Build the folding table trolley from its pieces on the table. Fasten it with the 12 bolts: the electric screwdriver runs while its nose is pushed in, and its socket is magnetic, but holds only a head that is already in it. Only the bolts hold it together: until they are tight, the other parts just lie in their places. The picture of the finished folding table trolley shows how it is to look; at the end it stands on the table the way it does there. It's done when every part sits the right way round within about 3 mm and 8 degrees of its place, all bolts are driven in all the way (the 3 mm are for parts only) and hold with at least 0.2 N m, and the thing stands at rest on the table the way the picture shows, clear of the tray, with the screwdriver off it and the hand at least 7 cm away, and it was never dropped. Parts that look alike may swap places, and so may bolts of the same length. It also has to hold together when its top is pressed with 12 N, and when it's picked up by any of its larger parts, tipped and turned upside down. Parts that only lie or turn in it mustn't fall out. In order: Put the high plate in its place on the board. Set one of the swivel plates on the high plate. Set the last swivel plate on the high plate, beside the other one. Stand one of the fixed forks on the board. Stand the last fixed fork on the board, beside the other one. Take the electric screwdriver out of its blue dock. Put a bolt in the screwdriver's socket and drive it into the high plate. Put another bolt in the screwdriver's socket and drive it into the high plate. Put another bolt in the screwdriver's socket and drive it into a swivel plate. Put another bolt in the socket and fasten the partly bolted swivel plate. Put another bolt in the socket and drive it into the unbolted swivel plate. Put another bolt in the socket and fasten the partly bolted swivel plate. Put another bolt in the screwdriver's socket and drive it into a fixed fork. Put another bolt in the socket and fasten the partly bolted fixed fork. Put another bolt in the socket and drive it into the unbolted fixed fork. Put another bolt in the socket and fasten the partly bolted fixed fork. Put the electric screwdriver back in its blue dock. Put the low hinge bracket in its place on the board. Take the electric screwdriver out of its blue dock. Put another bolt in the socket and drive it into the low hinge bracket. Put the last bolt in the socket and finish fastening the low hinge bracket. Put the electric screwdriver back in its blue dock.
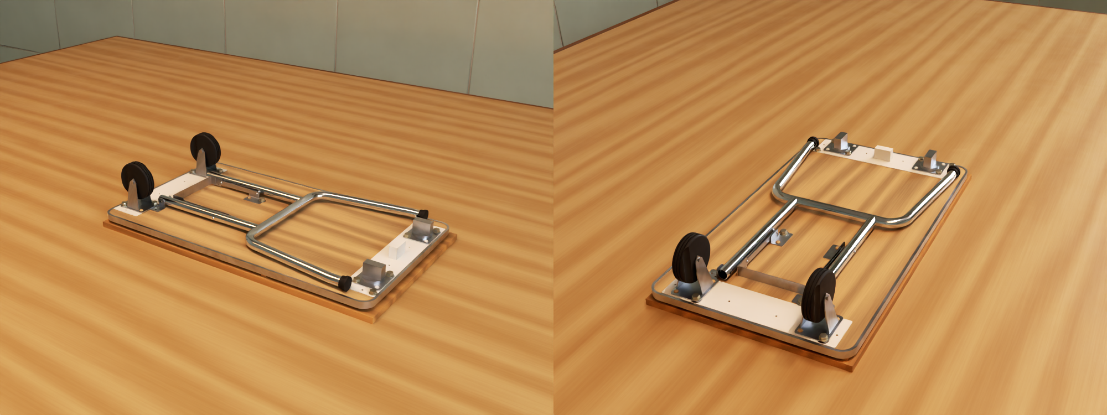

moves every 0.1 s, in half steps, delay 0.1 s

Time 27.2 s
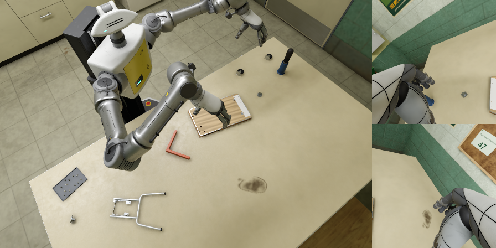C561 R513690364499600501593501463104t509490633i525612635m507613635r489613631e434683323 L566703477499600500407499537104t509510633i525388635m506387635r489387631e528704557

R497498501 L497498501
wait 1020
R497500501 L497500501
hold
Re499492497 Le498494503
hold
Re497488493 Le498490506
Re497486493
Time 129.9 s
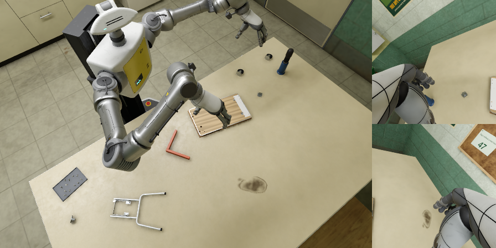C561 R513690364499600501593501463104t509490633i525612635m507613635r489613631e433681322 L566703477499600500407499537104t509510633i525388635m506387635r489387631e527703558

Re495482492
R497502501e495486492
Re497484493 L499500502
Re494482494
Re494480494 Le496488507
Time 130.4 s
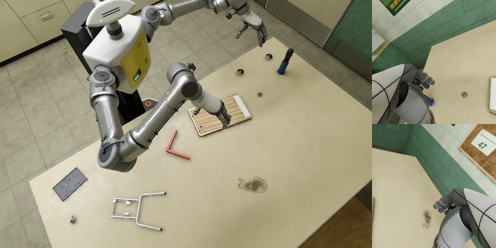C561 R513690364499600501593501463104t509490633i525612635m507613635r489613631e431676320 L566703477499600500407499537104t509510633i525388635m506387635r489387631e526699561

Re496480495 Le494486506
Re497480493 Le494484506
Re496480495 Le494484506
Re496480495 Le494484506
R497498501e496480495 Le492484505
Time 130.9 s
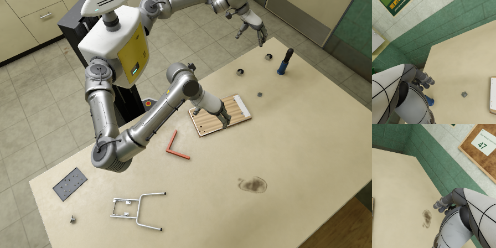C561 R513690364499600501593501463104t509490633i525612635m507613635r489613631e429670318 L566703477499600500407499537104t509510633i525388635m506387635r489387631e524694563

Re498480496 Le492484505
Re498482496 Le493484503
Re498484496
Re498484499 L497498501
Le497490501
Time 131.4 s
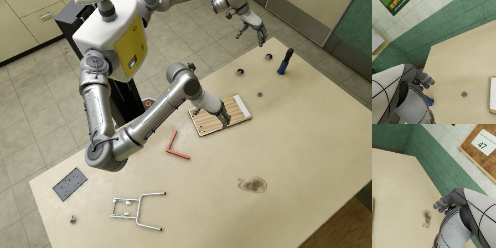C561 R513690364499600501593501463104t509490633i525612635m507613635r489613631e427664317 L566703477499600500407499537104t509510633i525388635m506387635r489387631e522689565

R499496502
Le496488500
R497498501 L497498501
hold
hold
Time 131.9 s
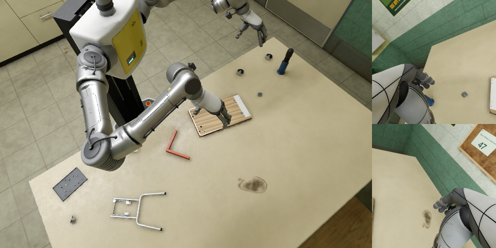C561 R514690364499600501593501463104t509490633i525612635m507613635r489613631e426660317 L566703477499600500407499537104t509510633i525388635m506387635r489387631e521687566

hold
hold
R497496501
hold
hold
hold
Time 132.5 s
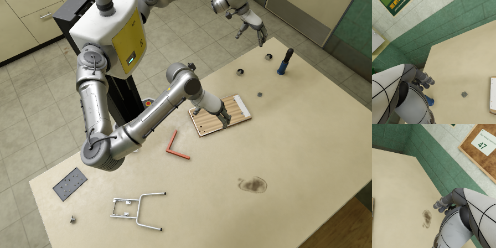C561 R513690364499600501593501463104t509490633i525612635m507613635r489613631e426661317 L566703477499600500407499537104t509510633i525388635m506387635r489387631e521687566

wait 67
Li499500500m500507500r500502500
Li496500500m499528494r499521500
Li493500500m499554474r499555485
Li493500500m500555451r500563458
Lm501533458r501544444
Lm501511476r502515458
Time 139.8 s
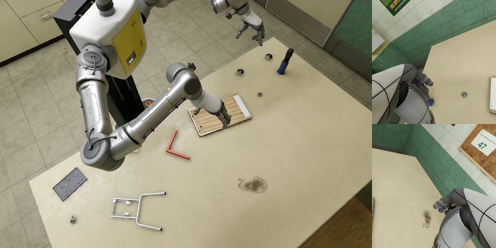C561 R513690364499600501593501463104t509490633i525612635m507613635r489613631e426661317 L566703477499600500407499537079t509510633i518388635m505442609r488442615e521687566

Lm501502492r501502481
Lm500501494r501500494
Lr500500498
hold
hold
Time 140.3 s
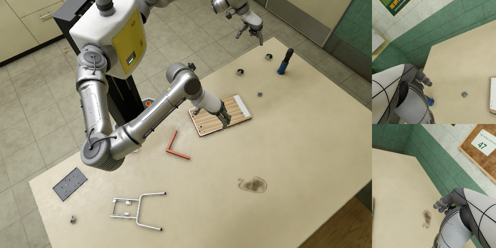C561 R513690364499600501593501463104t509490633i525612635m507613635r489613631e426661317 L566703477499600500407499537073t509510633i517388634m507453581r489457572e521687566

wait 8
L491504492t501495501i500508502
L477514473500502500500t501491501i499512502
L464524456500510500500t502489501i500514501
L454532442500518500500t502490500i500511500
L448536433500528500500t501491500i500509500
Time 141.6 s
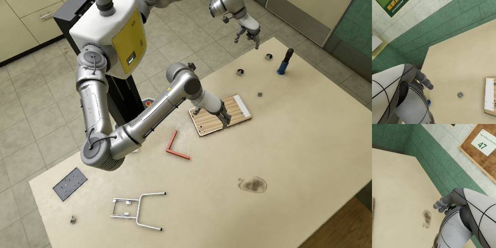C561 R513690364499600501593501463104t509490633i525612635m507613635r489613631e426661317 L562706471499600501408499540059t510501634i516400636m506453580r489457572e522690563

L443538430500536500500t502491500i500509500
L441540429498542499500t502490500i500510500
L441540429497546501500t502491500i500510500
L441542429499550502500t502491500i500510500
L443544430499552502500t502491500i500510500
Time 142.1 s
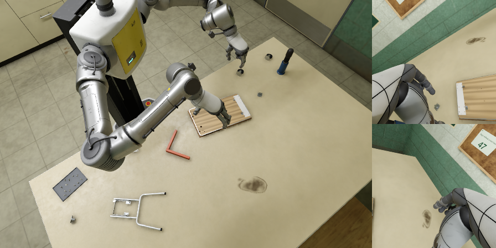C561 R513690364499600501593501463104t509490633i525612635m507613635r489613631e426661317 L547717452499600501427499569036t512487634i516415636m506453580r489457572e524698553

L443544430497554501500t501492500
L443540433497556501500t501492500i500507500
L442538435498558499500t502492500i500506499
L443540433500560500500t500498499i500507498r500500499
L444540431499560502500t501489497i502515496m500500498r500500497
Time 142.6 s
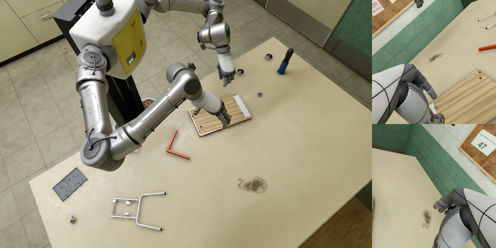C561 R513690364499600501593501463104t509490633i525612635m507613635r489613631e426661317 L532729433500600502471498596017t515474634i517427636m506454580r489457572e526705541

L444540431496558502500t501481494i503522493m500500496r500500497
L442540432497558501500t501478494i503521493r500500497
L441540429497558501500t500487496i501510496m500500497r500500497
L442540427499554502500t498510504i497482505m500500502r500500503
L444540428499552502500t498511504
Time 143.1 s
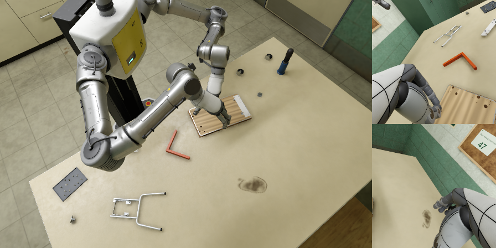C561 R513690364499600501593501463104t509490633i525612635m507613635r489613631e426661317 L516741413500600501527499596000t517459630i519447630m507453576r489457567e528707523

L444540428497550501500
L444540428498544499500i499495501m500500502
L448536433498538499500
L451534443497532501500
L455530452499524502500
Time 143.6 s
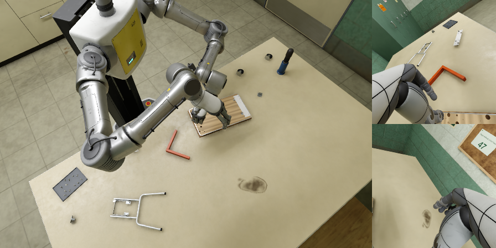C561 R513690364499600501593501463104t509490633i525612635m507613635r489613631e426661317 L501752393501600501565499576012t515469634i516430635m507453580r489457571e525708497

L460526458500518500500
L469522463498512499500
L473518471
L481512481
L490504494
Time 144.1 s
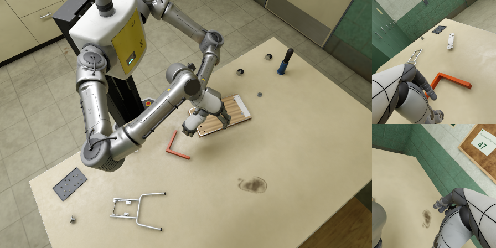C561 R513690364499600501593501463104t509490633i525612635m507613635r489613631e426661317 L491760382500600501576499565012t515469634i516429635m507453580r489457571e519710482

hold
hold
hold
hold
B498500495
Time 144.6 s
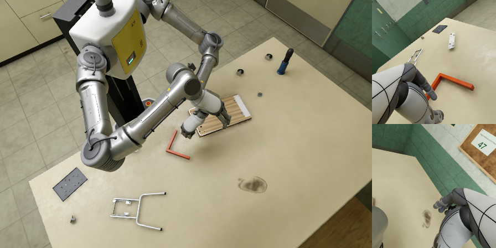C561 R513690364499600501593501463104t509490633i525612635m507613635r489613631e426661317 L490761380500600501576499565012t515469634i516429635m507453580r489457571e519711481

B495499485
B491499472
L494496501 B486499459
B482498447
B479498438
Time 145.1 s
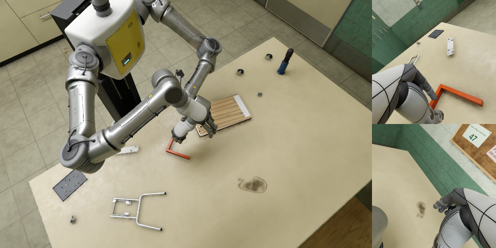C561 R498690354499600501589501454104t509490633i525612635m507613635r489613631e410660316 L476761373500600501582499557012t515469634i516429635m507453580r489457571e515711473

B477498431
B476498427
B476498426
B476499428
B478499433
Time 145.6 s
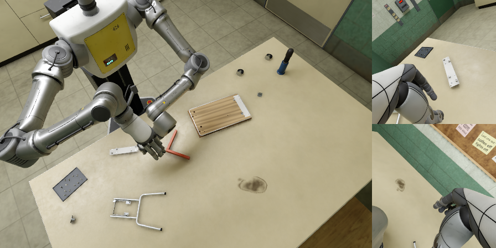C561 R451690336500600501573501432104t509490633i525612635m507613635r489613631e358660323 L435760360501600501594499533012t515469634i516429635m507453580r489457571e500711447

B480498440
B483498450
B487499461
B492499474
B496499487
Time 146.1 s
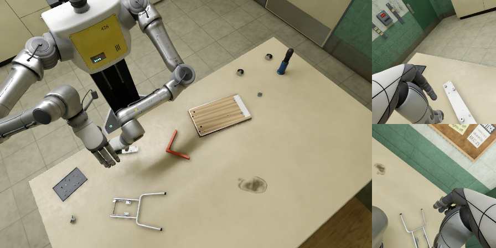C561 R416690332500600501559501419104t509490633i525612635m507613635r489613631e319661338 L404760359501600500599499514012t515469634i516429635m507453580r489457571e484711430

hold
hold
hold
hold
hold
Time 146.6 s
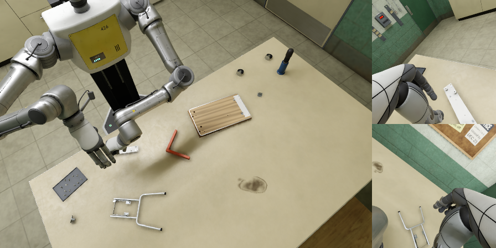C561 R414690332500600501558501418104t509490633i525612635m507613635r489613631e315661340 L403761358501600500599499513012t515469634i516429635m507453580r489457571e482711428

hold
hold
hold
hold
hold
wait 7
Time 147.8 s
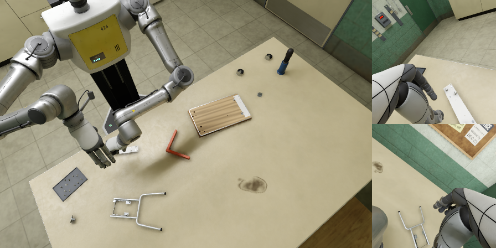C561 R414690332500600501558501418104t509490633i525612635m507613635r489613631e315661340 L403760359501600500599499513012t515469634i516429635m507453580r489457571e482711428

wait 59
L501502503
L499516502
L499534502
L502546501
L502548501498500499500
L501544503
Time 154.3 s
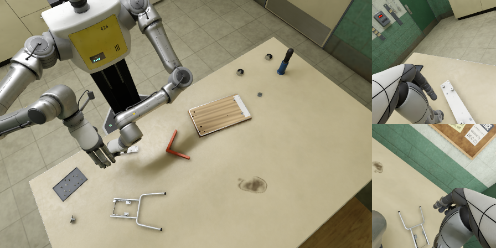C561 R414690332500600501558501418104t509490633i525612635m507613635r489613631e315661340 L403767358501600501599499513012t515469634i516429635m507453580r489457571e480714429

L500540504
L500530504
L501520503
L501510503
L500502504
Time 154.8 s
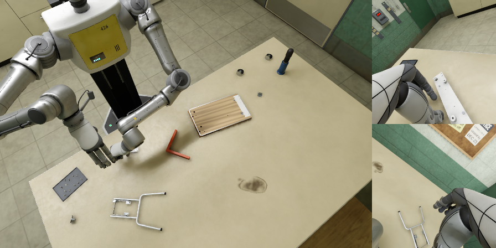C561 R414690332500600501558501418104t509490633i525612635m507613635r489613631e315661340 L403777358501600500599499513012t515469634i516429635m507453580r489457571e478719430

hold
hold
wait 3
L498498506
L500498512
L499498516
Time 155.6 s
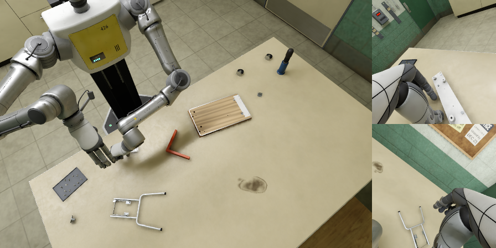C561 R414690332500600501558501418104t509490633i525612635m507613635r489613631e315661340 L403778359501600500599499513012t515469634i516429635m507453580r489457571e478719431

L498498518
L497498519
L500498519
L498496518
L499492513
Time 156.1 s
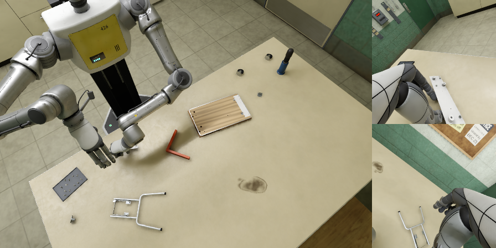C561 R414690332500600501558501419104t509490633i525612635m507613635r489613631e315661340 L402778363501600500599499513012t515469634i516429635m507453580r489457571e480720433

L499488513
L499484513
L499486513
L499488513
L499490516
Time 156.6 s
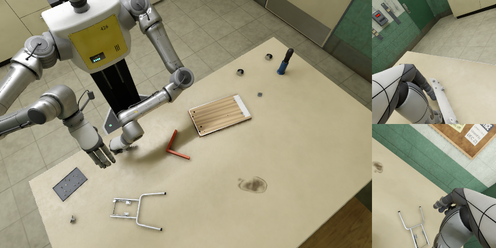C561 R414690332500600501558501418104t509490633i525612635m507613635r489613631e315661340 L402775366501600500599499513012t515469634i516429635m507453580r489457571e482720434

L499492516
L499492516
L498492518
L498494518
L498496518
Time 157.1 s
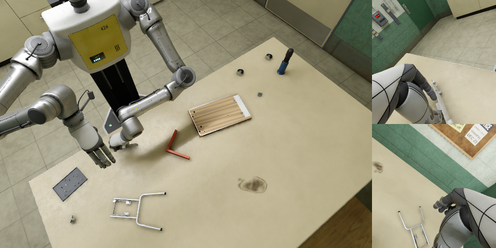C561 R414690332500600501558501418104t509490633i525612635m507613635r489613631e315661340 L401773370501600500599499513012t515469634i516429635m507453580r489457571e484720436

L498496518
L498496518
L498500518
L498502518
L499498513
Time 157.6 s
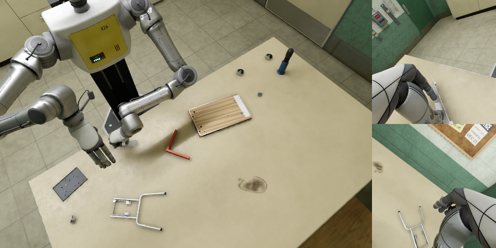C561 R414690332500600501558501418104t509490633i525612635m507613635r489613631e315661340 L401773374501600500599499513012t515469634i516429635m507453580r489457571e486722438

L500494507
L500488504
L500482504
L501478503
L501476503
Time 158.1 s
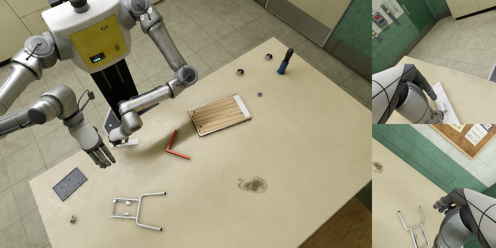C561 R414690332500600501558501418104t509490633i525612635m507613635r489613631e315661340 L400771376501600500599499513012t515469634i516429635m507453580r489457571e487721439

L501476503
L501480503
L501486503
hold
hold
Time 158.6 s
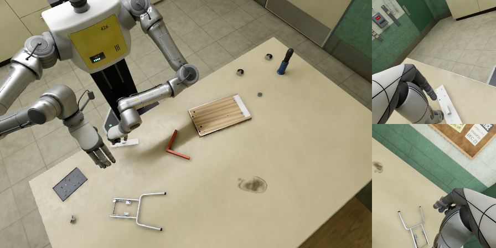C561 R414690332500600501558501418104t509490633i525612635m507613635r489613631e315661340 L401766376501600500599499513012t515469634i516429635m507453580r489457571e488719438

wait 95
Lt500498500
L503486507502494497500t500497500i500503500
L504468509508486491500t500496499
L506458513511472483500t501490497i501508498m500499498r500500498
L508456517515456476500t501485496i502514496m500500496r500500497
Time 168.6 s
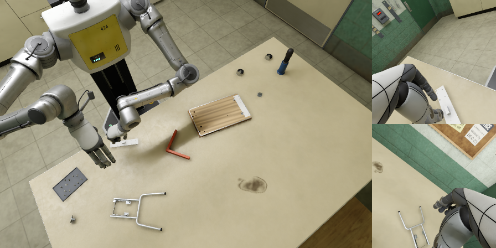C561 R414690332500600501558501418104t509490633i525612635m507613635r489613631e315661340 L401763377504600503598495518008t516467634i516431635m507454580r489457571e488717437

L508460517514444474500t501487496r500500497
L509466513510438473500t500493498i501506498m500500497r500500497
L505478510503434476500t498511503i498491503m500500502r500500503
L501488506497434482500
L501500503491434487500m500501503
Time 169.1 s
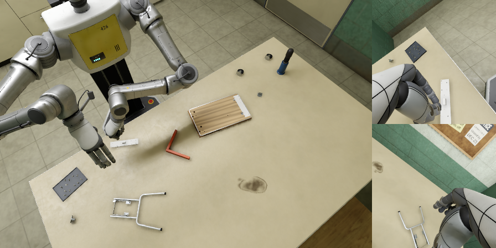C561 R414690332500600501558501418104t509490633i525612635m507613635r489613631e315661340 L404754380520596520573472563000t518457632i518441633m507453576r489457568e487713432

L497512501485434490500m500500502
L494522498479434496500
L493530496476438501500i500499500
L492536497475446505500
L492538497476454508500
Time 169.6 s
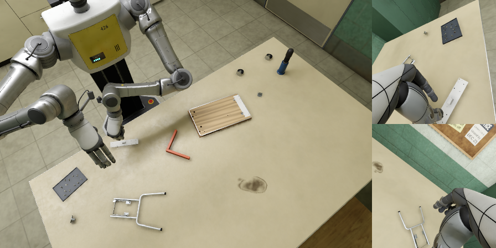C561 R414690332500600501558501418104t509490633i525612635m507613635r489613631e315661340 L403758379511598515515483597007t516466634i517433635m507453580r489457572e478727437

L490536496477462509500
L492534497479468510500
L496534500486480507500
L499534502
L501524503
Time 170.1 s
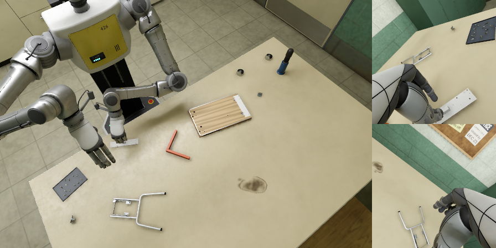C561 R414690332500600501558501418104t509490633i525612635m507613635r489613631e315661340 L401767377500600501488499599007t516466634i517433635m507453580r489457572e473737445

hold
hold
hold
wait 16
L501502503
L500514500e503498499
